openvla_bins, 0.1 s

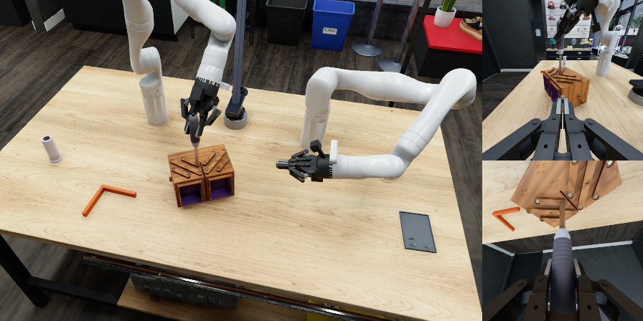R -142 -98 1161, -30 95 10, 90 31 -31, 29. L 134 12 1195, -96 -4 27, 22 -69 69, 2. Camera 1046, 1 -71 -70

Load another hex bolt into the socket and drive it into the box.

128 128 128 128 128 128 0 122 127 130 128 128 128 0
